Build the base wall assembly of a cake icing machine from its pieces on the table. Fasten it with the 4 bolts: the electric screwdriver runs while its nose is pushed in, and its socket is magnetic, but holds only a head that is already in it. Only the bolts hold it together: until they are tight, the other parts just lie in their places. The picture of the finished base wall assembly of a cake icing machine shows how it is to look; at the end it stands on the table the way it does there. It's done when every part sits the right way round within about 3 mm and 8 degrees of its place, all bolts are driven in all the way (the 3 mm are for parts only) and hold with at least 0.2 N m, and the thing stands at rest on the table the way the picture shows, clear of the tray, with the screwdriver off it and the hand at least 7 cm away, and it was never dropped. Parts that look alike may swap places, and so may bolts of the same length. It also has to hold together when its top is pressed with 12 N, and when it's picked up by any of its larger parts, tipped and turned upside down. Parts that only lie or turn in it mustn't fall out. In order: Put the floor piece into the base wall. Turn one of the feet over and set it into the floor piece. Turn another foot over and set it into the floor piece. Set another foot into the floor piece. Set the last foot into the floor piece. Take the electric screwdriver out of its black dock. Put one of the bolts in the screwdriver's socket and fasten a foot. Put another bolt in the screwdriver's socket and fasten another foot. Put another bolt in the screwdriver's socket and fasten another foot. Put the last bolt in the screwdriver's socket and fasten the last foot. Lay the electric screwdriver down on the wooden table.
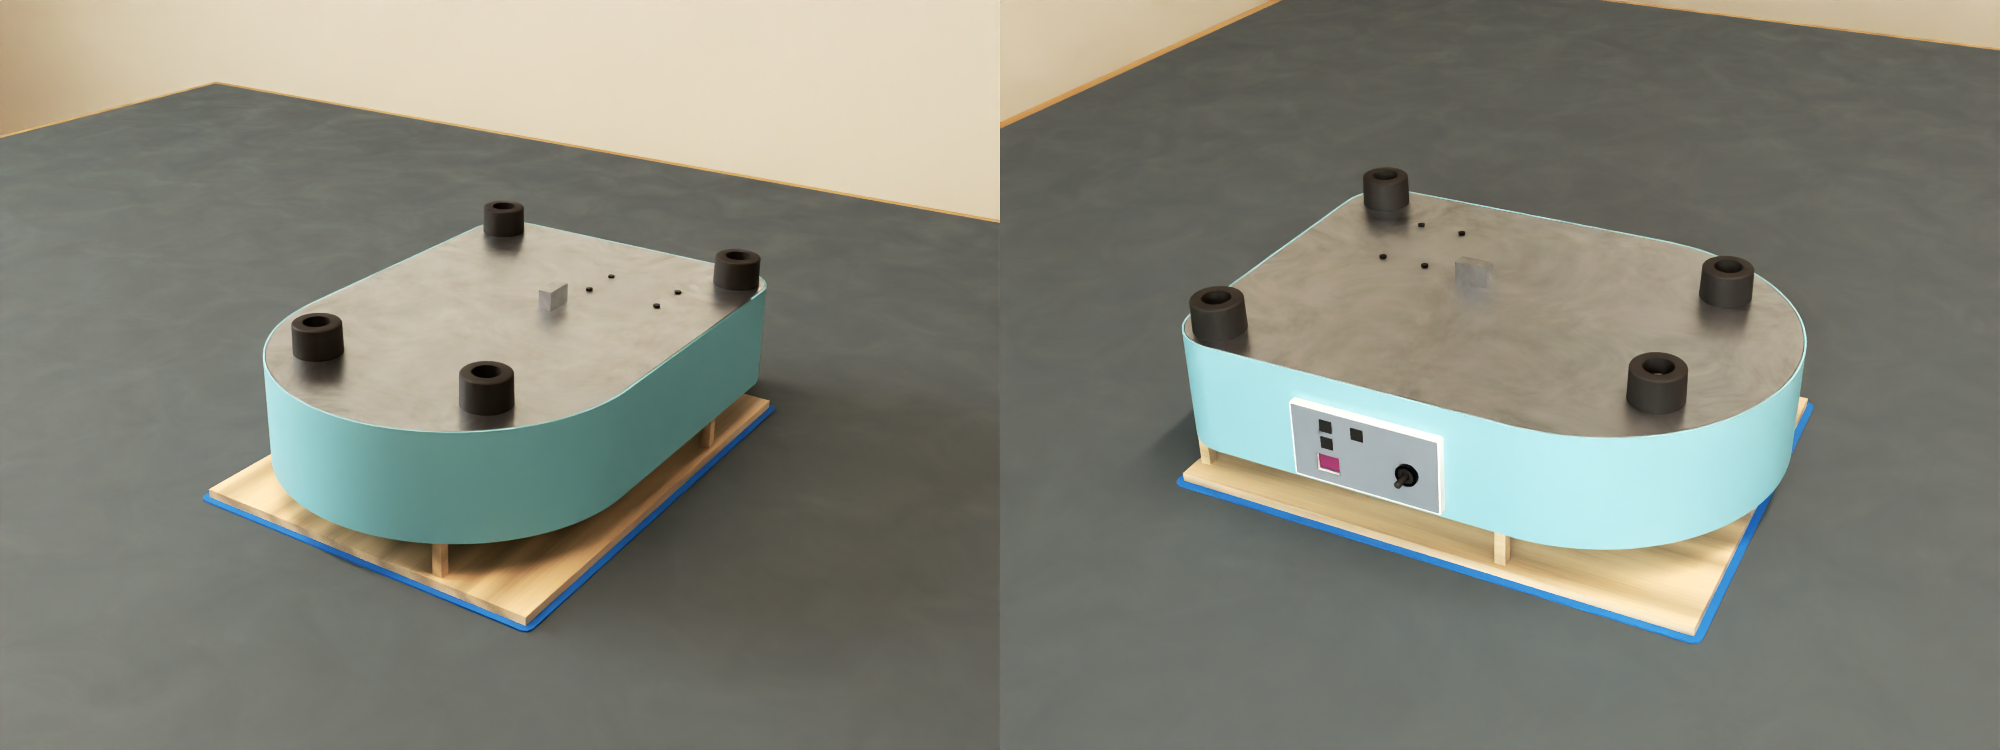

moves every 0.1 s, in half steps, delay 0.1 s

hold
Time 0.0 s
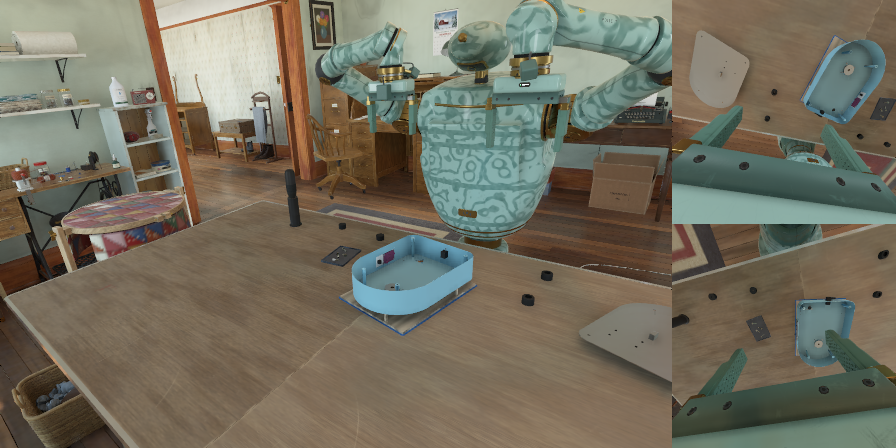C522 R534547516500600501577500437110e495503575 L586546439499600501422499563110e655511446

hold
hold
hold
hold
hold
hold
hold
hold
hold
L500498502
hold
R500498502
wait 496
R504500499500500498500
R508502499499498496500
R516504497496494490500e496504501
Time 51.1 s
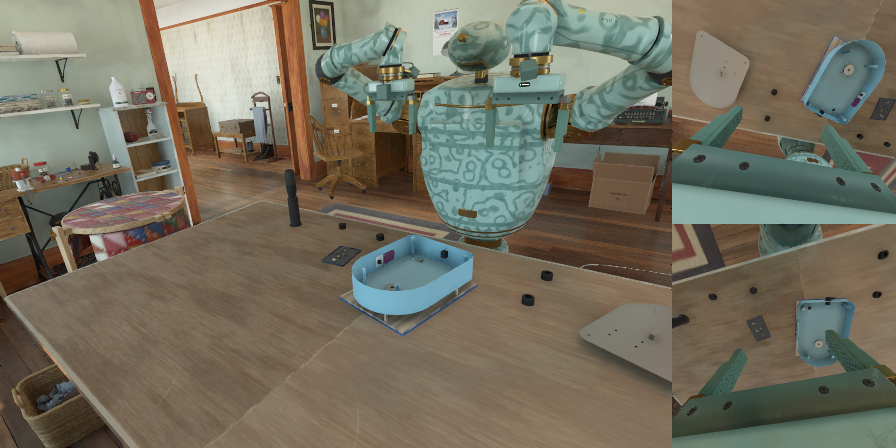C522 R534547516501600501577499437110e495504575 L586546439499600501422499563110e655511446

R523504494495490485500
R529504493495490481500e494510501
R537504490494488475500e492514501
R547500488491486469500e490516502
R555496487490486463500e488520502
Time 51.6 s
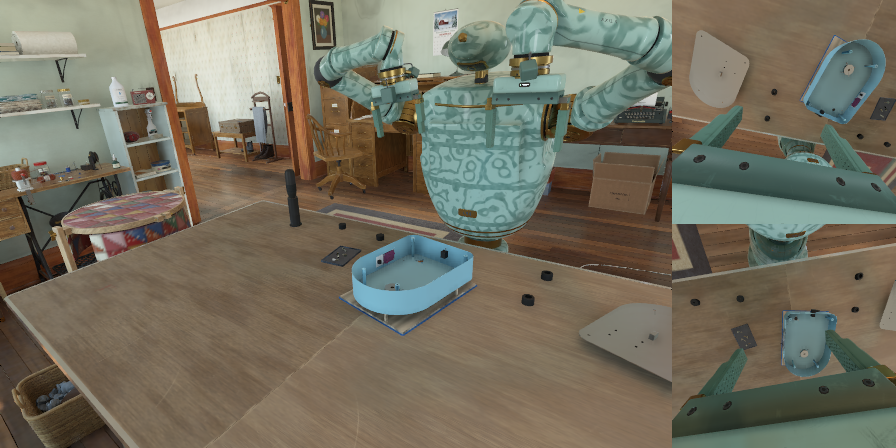C522 R542548513518598497582483445110e493507575 L586546439499600501422499563110e655511446

R560490486487488458500e486524502
R566482481484490450500e485528505
R569468478483494444500e483530505
R571456476482498440500e483534505
R566442473481504436500e483534507
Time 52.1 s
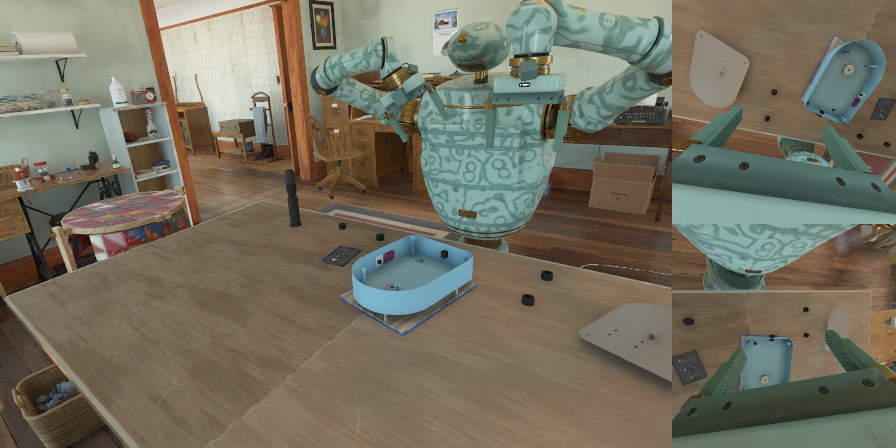C522 R559543508558581488570443456110e490513575 L586546439499600501422499563110e655511446

R555428466480510430500e481538507
R540412459480516428500e481538509 L500498500
R522406452484526426500e484542511
R496404442488534425500e484546511
R466406431491542424500e484546513 Le500508500
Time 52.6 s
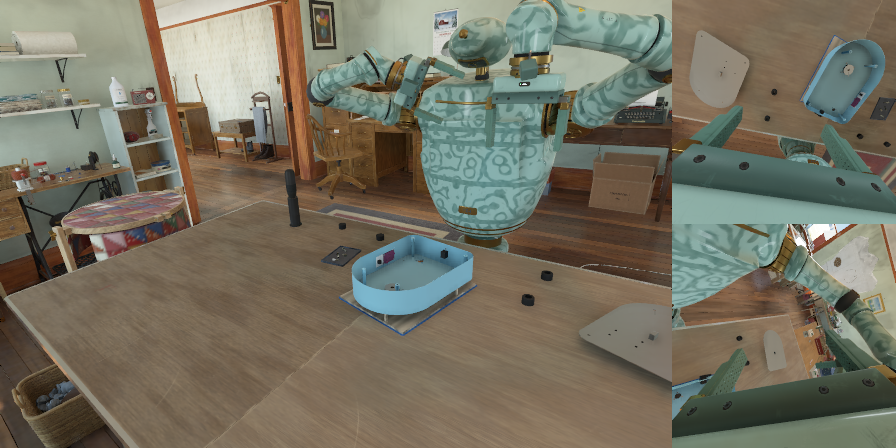C522 R570523497590529467516409463110e486523577 L586546439499600501422499563110e656510445

R439416425498550425500e484546515
R412434421506556428500
R386456422515560433500e489542518
R368490427524564437500
R355528433533566444500
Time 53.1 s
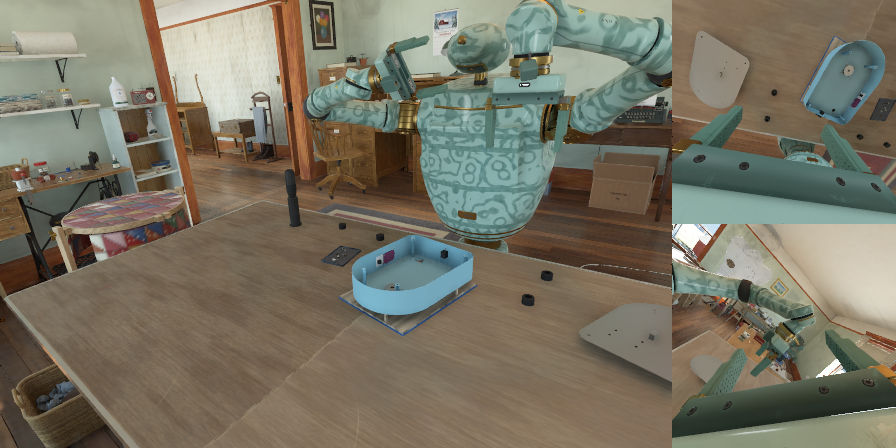C522 R549505477565481427443424469110e482533582 L586546439499600501422499563110e655511446

R346564442540566449500e491544522
R347592461549564453500e494544523
R360620485556558458500e494540525
R376634511559554464500e496532527
R390648531563550467500e496530527
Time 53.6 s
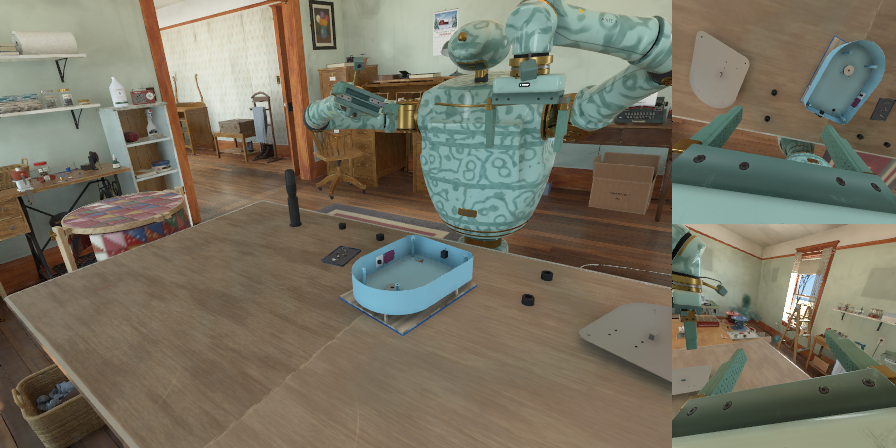C522 R511527466510502401407466490110e481543588 L586546439499600501422499563110e655511445

R409648552566542473500e499524529
R431646570569534476500e500522526
R447636586567528479500e502516526
R465626595566522481500e502516526
R478612601564516483500e502514524
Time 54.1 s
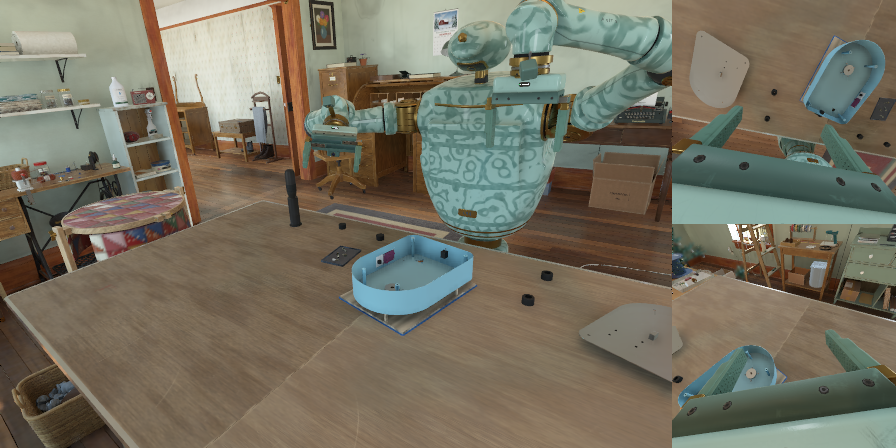C522 R492561480487553416401487507110e481548595 L586546439499600501422499563110e655511445

R489596603560510486500e502512522
R497582604557506488500e501510520
R502566599551502489500e501510518
R505550590545498490500
R506540584541494491500e502506514
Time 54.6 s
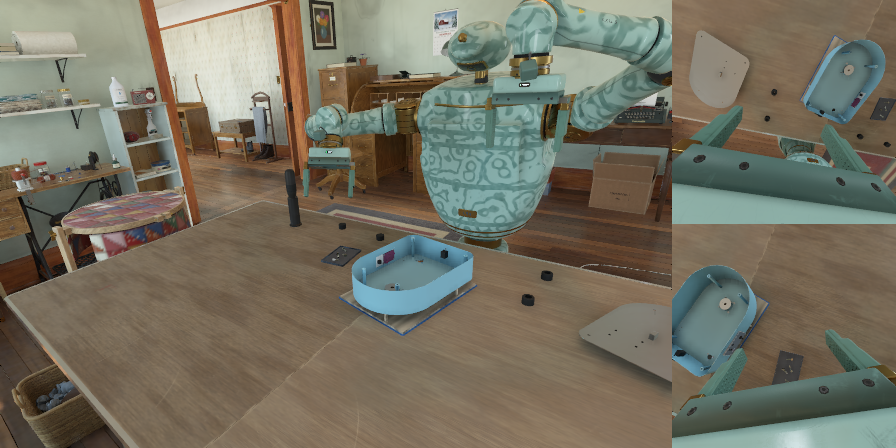C522 R489587508491590458401495511110e481552603 L586546439499600501422499563110e655511445

R506530574535494492500
R507524566531494493500e504508510
R507518554525494494500
R505512542519494495500
R503508532516494497500e501504504
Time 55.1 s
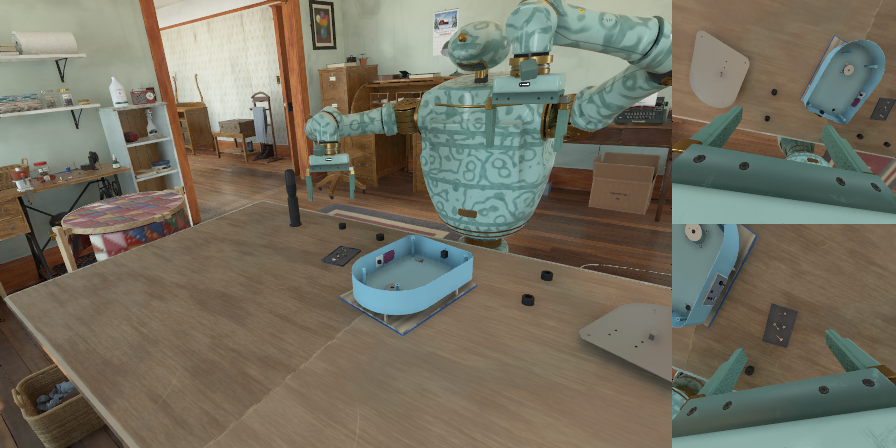C522 R491594525499599483400499504110e482553606 L586546439499600501422499563110e655511445

R502504522510496498500
R502502512506498499500
hold
hold
hold
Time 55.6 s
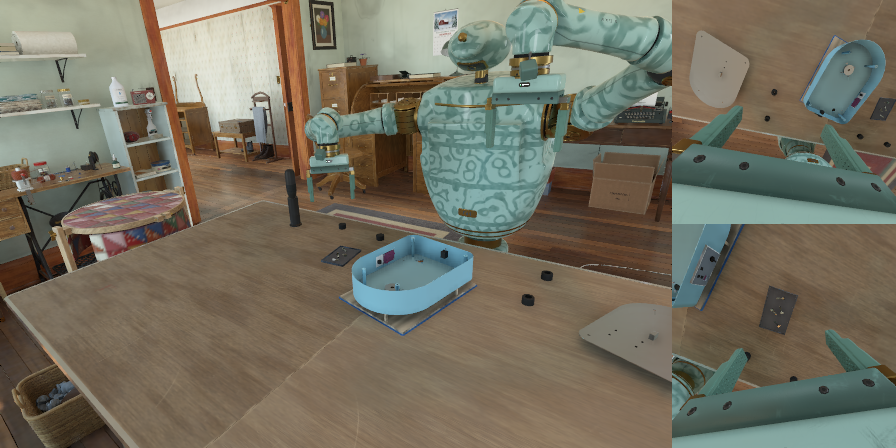C522 R491595529500599489400500502110e482553606 L586546439499600501422499563110e655511445

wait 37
L502500500500500500460
L508510497500500500460
L513522492500502500460
L523544482498504502460
L534562474498506502466
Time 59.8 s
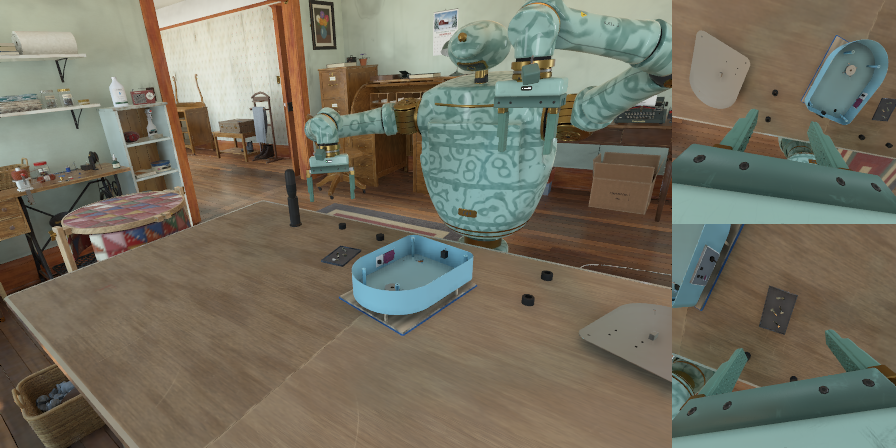C522 R491595529500599489400500502110e482553606 L588549437499600501423499564054e658515444

L545574468498508502500
L549578465498510502500
L551578463498508502500
L552576461498508500500
L555578463498510500500
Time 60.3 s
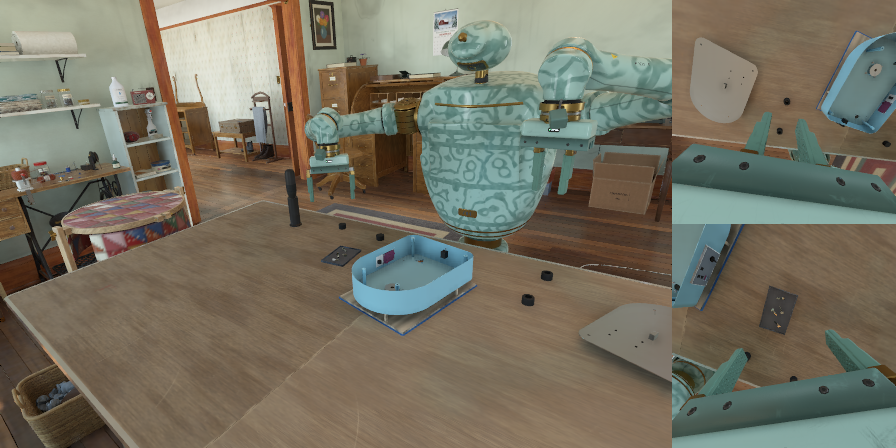C522 R491595529500599489400500502110e482553606 L600569428497600499428498569034e672530441

L555578466498510502500
L557578466496508503500
L561576464496508503500
L565576463498510502500
L567574464498510502500
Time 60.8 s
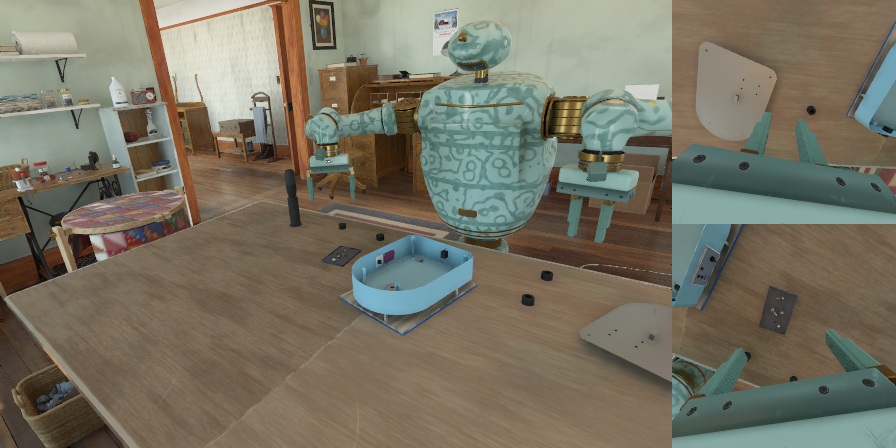C522 R491595529500599489400500502110e482553606 L615590418495600498434498575034e686543445

L567572466496510503500
L565570467496510503500
L565568467496510503500
L566568469498508502500
L562564471498508502500
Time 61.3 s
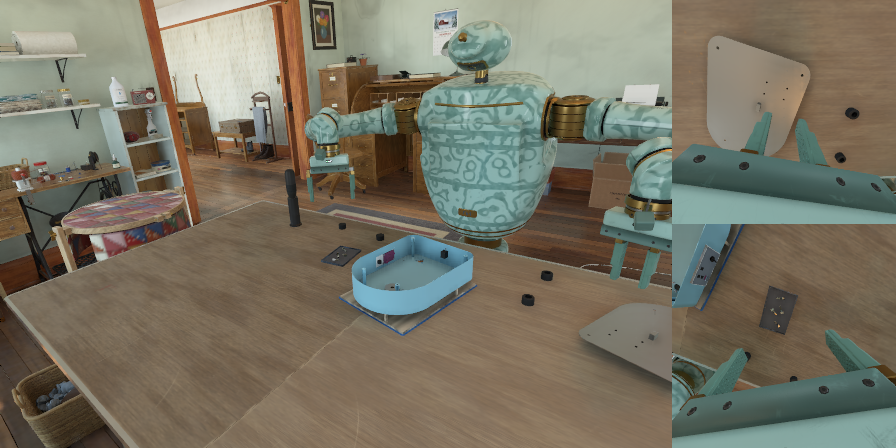C522 R491595529500599489400500502110e482553606 L632610409492600497441498581034e697548451

L555558477496508503500
L534554484
L515552491498502500500
L499544496
L496532499
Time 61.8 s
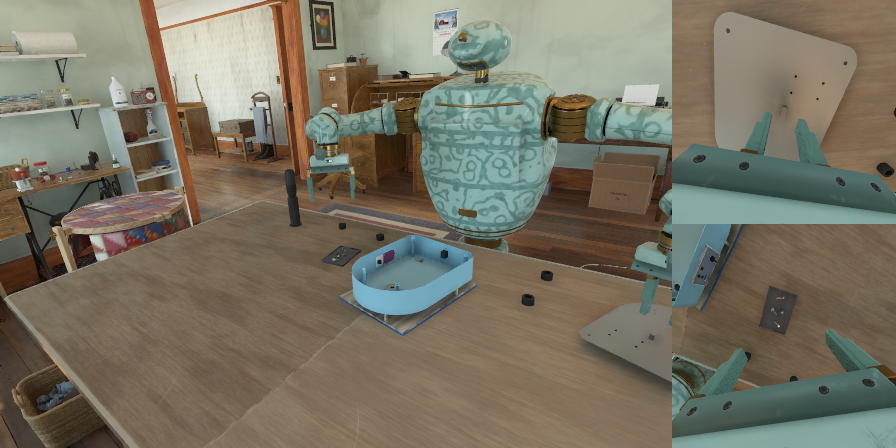C522 R491595529500599489400500502110e482553606 L642624404491600496445499584034e699551453

L498516500
hold
hold
hold
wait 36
L500504500
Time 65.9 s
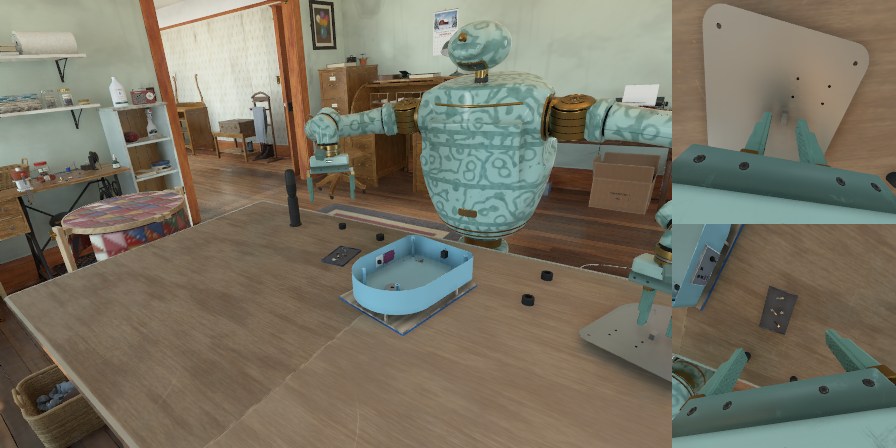C522 R491595529500599489400500502110e482553606 L641628404491599496445499584034e698552452

L500514500
L500520500
L500520500500502498500
L500514500
hold
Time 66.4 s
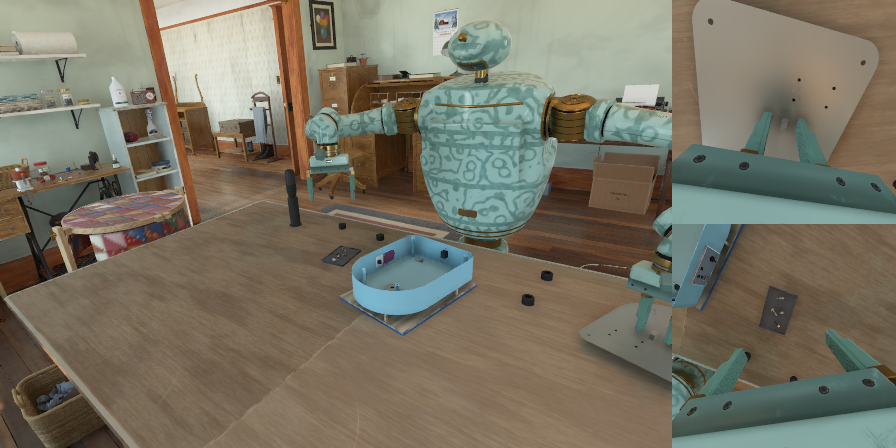C522 R491595529500599489400500502110e482553606 L641633404492600496446499584034e696553451

hold
L500498500500500500466
hold
hold
hold
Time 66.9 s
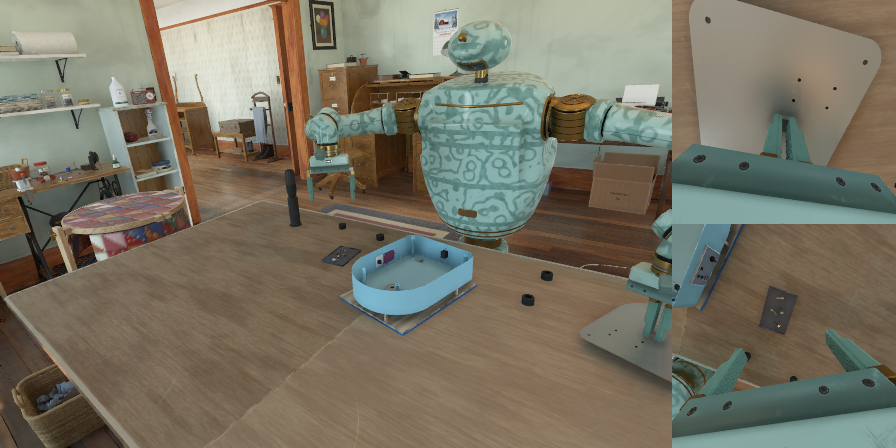C522 R491595529500599489400500502110e482553606 L641633404492600496446499584008e696553451

L500496500
L500486502
L500470502
L498458500
L500454500500500502500
R500500502 L500468500
hold
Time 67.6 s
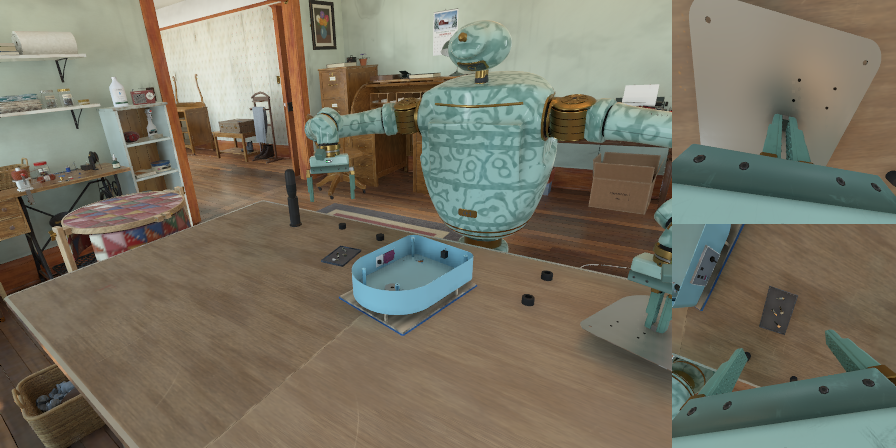C522 R491595529500599490400500502110e482553606 L641627404492600496446499584008e698552452

hold
hold
hold
hold
hold
hold
hold
hold
hold
hold
L500492502
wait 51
L500492502
L500480502
L500466500
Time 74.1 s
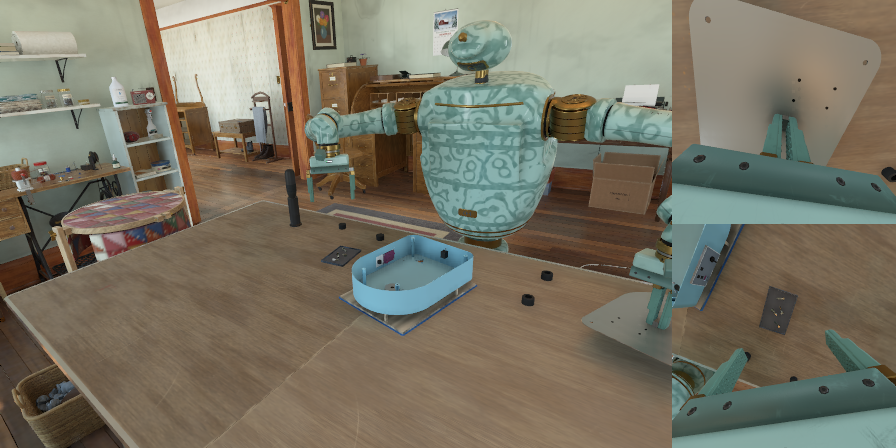C522 R491595529500599490400500502110e482553606 L641626404491600496446498584008e698551452

L492446501498506500500
L483434505498514498500
L465446510498524500500
L449468512498532500500
L444480515498538500500
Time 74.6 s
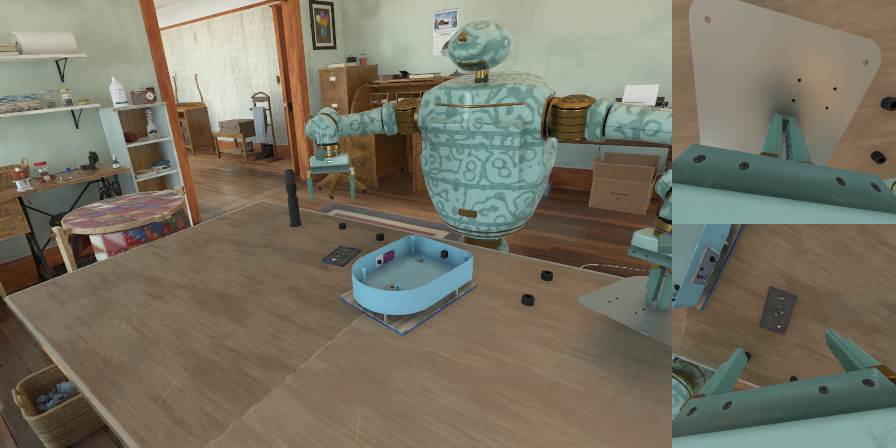C522 R491595529500599490400500502110e482553606 L636614405491600497457499590008e696550451

L444480517498538498500e468496479
L446480519498538498500
L446480519498538500500
L446482519498536500500
L446484519498536500500
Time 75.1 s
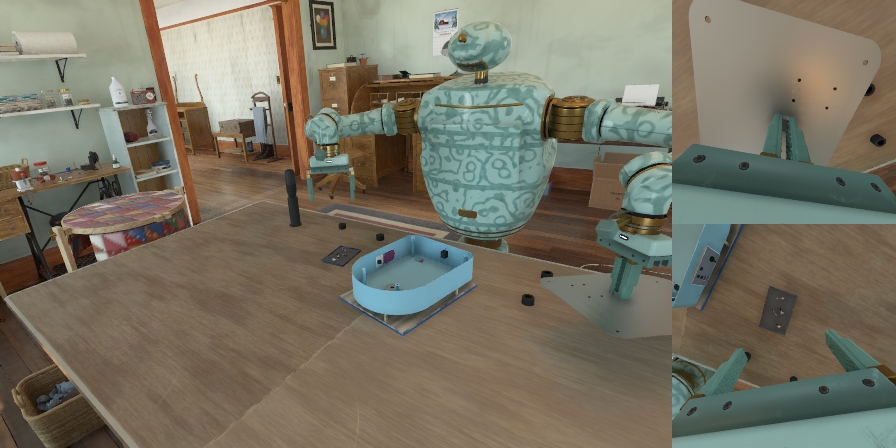C522 R491595529500599490400500502110e482554606 L621611409491600498492501600008e688550446

L447484521498538500500
L449482523498538500500
L449482523498536500500
L451482524498536498500
L453482524498538498500
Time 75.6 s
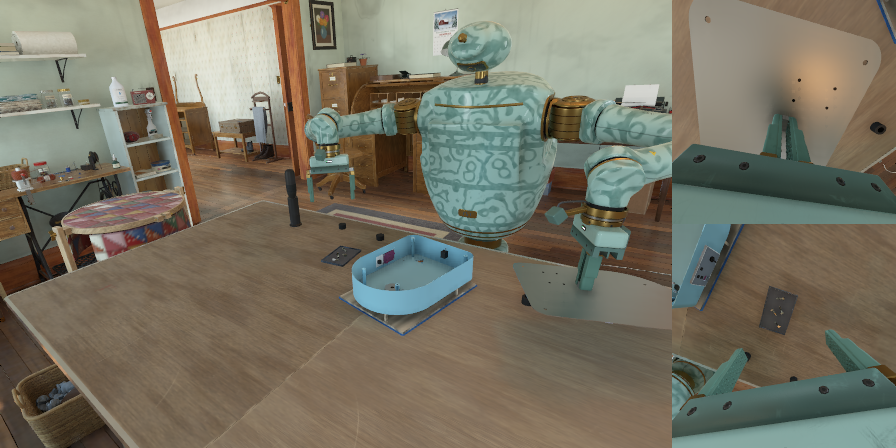C522 R491595529500599490400500502110e482554606 L607608414492600500526502596008e678550442

L455484522498538500500
L455486522498536500500
L453486524498536500500
L452486526498538500500e458494491
L454486528498538500500
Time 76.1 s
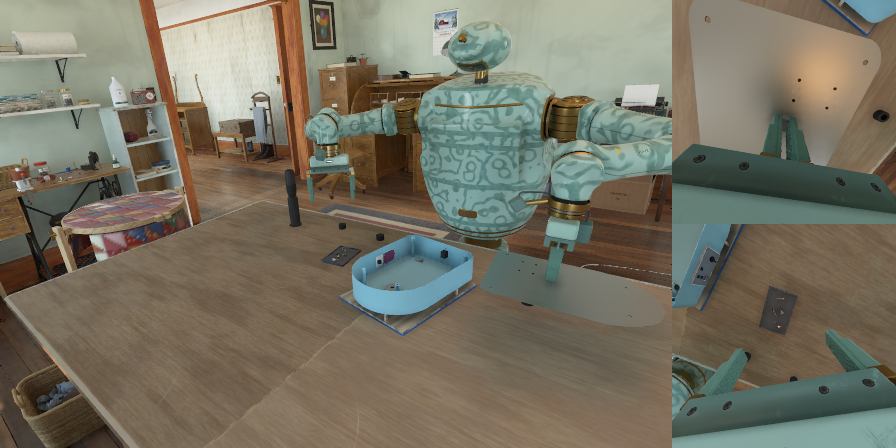C522 R491595529500599490400500502110e482553606 L595606420493600501558504581008e668550439

L456486528498536500500
L458488527498536498500
L458488529498538498500
L459488531498538500500
L459488533498536500500
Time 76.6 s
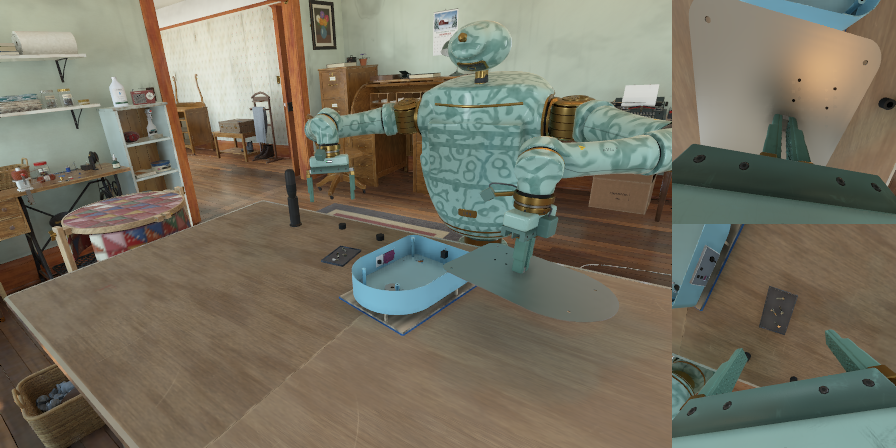C522 R491595529500599490400500502110e482553606 L583604427494600502583504555008e657551438

L459488533498536500500
L459488533498538500500
L459488533498538500500
L459488533498536500500
L461488533498536498500
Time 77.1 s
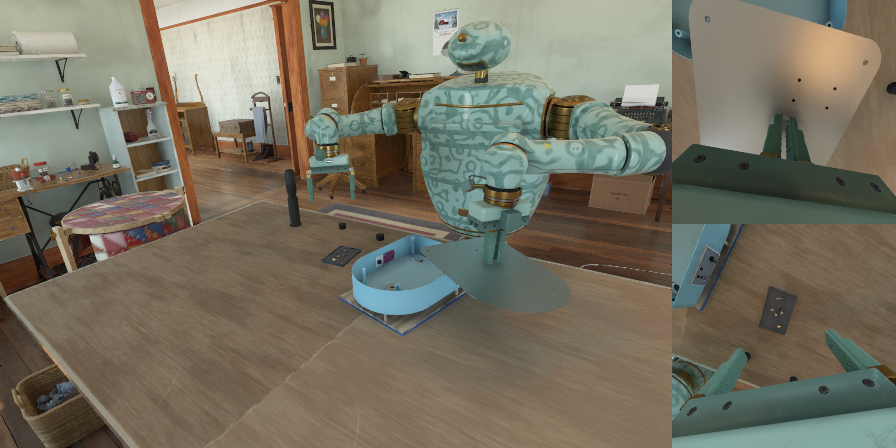C522 R491595529500599490400500502110e482553606 L571603436495600502597504523008e646552438

L463490535498538498500
L463492535498538500500
L463492535498536500500
L461492535498536500500
L462490539498538500500
